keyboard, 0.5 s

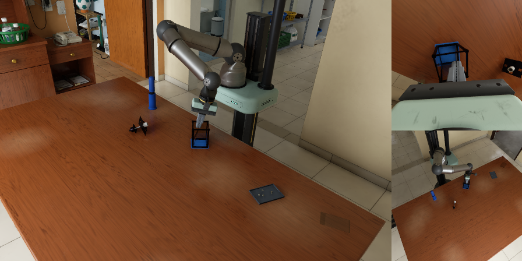R 43 742 1241, -21 98 0, -98 -21 -4, 0. Base. Camera 848, 2 53 85, 100 -4 0

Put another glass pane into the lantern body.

> a3 f5 w1
